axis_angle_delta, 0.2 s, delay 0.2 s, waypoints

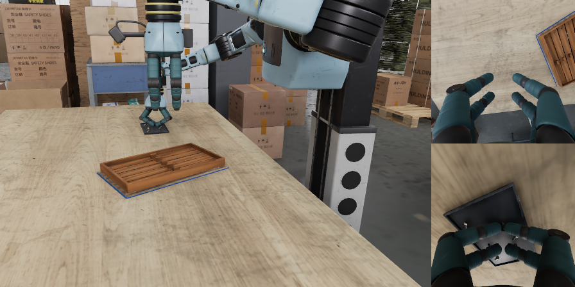R 463 -426 0, 3 17 -99, -98 19 0, 4, tips 19 -10 109, 19 10 109, -19 10 109, -19 -10 109. L 393 337 276, 0 0 -100, 0 -100 0, 29, tips 19 22 130, 19 -23 131, -19 -23 131, -19 23 131. Base. Camera 371 980 411, -10 -94 -32, -99 10 2

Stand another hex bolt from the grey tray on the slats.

right position: 0.0 0.0 0.0; rotation: 0.44 -0.60 -0.66 0.8; gripper: 0.0; thumb: 0.0 0.8 -0.3; index: 0.0 -0.9 -0.4; middle: 0.0 -0.9 -0.4; ring: 0.0 0.9 -0.4
left position: 0.0 0.0 0.0; gripper: 2.8; thumb: 0.0 0.1 0.0; index: 0.0 0.0 0.0; middle: 0.0 0.0 0.0; ring: 0.0 0.0 0.0
base: 0.0 0.0 0.1
